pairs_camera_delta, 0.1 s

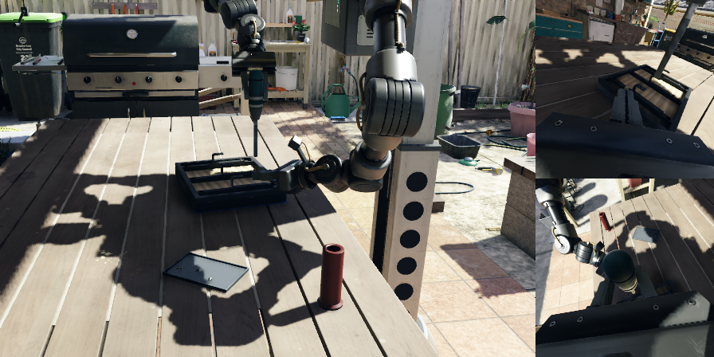R -30 -212 1285, 7 87 -50, -99 3 -10, 36. L -24 -8 1291, -83 1 55, 53 -29 80, 2. Base. Camera 543, 2 -94 -34

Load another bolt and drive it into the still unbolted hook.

R: position x=+5 y=+14 z=-45 rotation rx=-0.5 ry=+1.2 rz=+1.0 grip=-10 | L: position x=+0 y=+0 z=+0 grip=+3
